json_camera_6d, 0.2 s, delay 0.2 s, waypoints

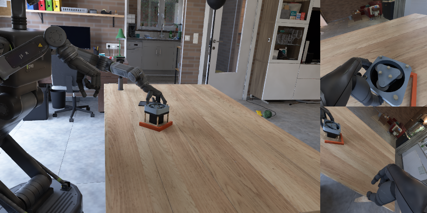R -257 -47 953, -5 95 31, 99 0 17, 11, tips 15 29 125, 15 66 125, 6 43 74, -10 40 66, -22 39 60. L -24 8 1465, 4 99 -12, -98 1 -21, 72, tips 12 -3 124, 23 -93 125, 6 -88 125, -10 -41 65, -21 -39 58. Base. Camera 536, 5 -95 -31
{"right": {"position": [-0.257, -0.047, 0.953], "rotation": [-0.164, -0.314, 0.935, 0.985, -0.002, 0.172], "gripper": 0.011, "thumb": [0.015, 0.029, 0.125], "index": [0.015, 0.066, 0.125], "middle": [0.006, 0.043, 0.074], "ring": [-0.010, 0.040, 0.066], "little": [-0.022, 0.039, 0.060]}, "left": {"position": [-0.024, 0.008, 1.465], "rotation": [0.210, -0.127, -0.969, -0.977, 0.013, -0.213], "gripper": 0.072, "thumb": [0.012, -0.003, 0.124], "index": [0.023, -0.093, 0.125], "middle": [0.006, -0.088, 0.125], "ring": [-0.010, -0.041, 0.065], "little": [-0.021, -0.039, 0.058]}, "base": [0.000, 0.000, 0.000]}

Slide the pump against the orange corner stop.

{"right": {"position": [-0.258, -0.047, 0.953], "rotation": [-0.164, -0.307, 0.937, 0.985, -0.006, 0.171], "gripper": 0.011, "thumb": [0.015, 0.029, 0.125], "index": [0.015, 0.066, 0.125], "middle": [0.006, 0.043, 0.075], "ring": [-0.010, 0.040, 0.066], "little": [-0.021, 0.039, 0.059]}, "left": {"position": [-0.027, 0.012, 1.458], "rotation": [0.218, -0.127, -0.968, -0.975, 0.015, -0.222], "gripper": 0.057, "thumb": [0.015, -0.004, 0.125], "index": [0.024, -0.086, 0.126], "middle": [0.006, -0.087, 0.125], "ring": [-0.010, -0.041, 0.065], "little": [-0.021, -0.040, 0.057]}, "base": [0.000, 0.000, 0.000]}
